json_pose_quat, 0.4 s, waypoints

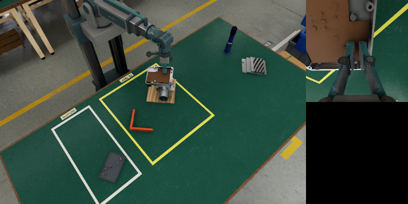R 580 95 138, 1 0 -100, -71 70 -1, 7. Base. Camera 1283 -489 1185, -45 31 -84, 62 78 -5
{"arm": {"position": [0.580, 0.095, 0.138], "rotation": [0.004, -0.387, 0.922, -0.003], "gripper": 0.007}, "base": [0.000, 0.000, 0.000]}

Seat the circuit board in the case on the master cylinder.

{"arm": {"position": [0.579, 0.096, 0.137], "rotation": [0.003, -0.392, 0.920, -0.003], "gripper": 0.009}}
